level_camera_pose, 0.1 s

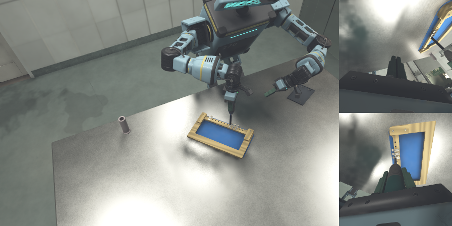R 190 1022 911, 1 100 -1, -40 0 -92, 36. L 409 1104 1045, -69 72 10, -65 -56 -52, 2. Base. Camera 1197, -9 75 66, 99 12 0
R548756478501600499460500408036 L602776511431572510435444448002 B500500500

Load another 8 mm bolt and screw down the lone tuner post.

R548757478501600499460500408000 L595775508426567507456459420000
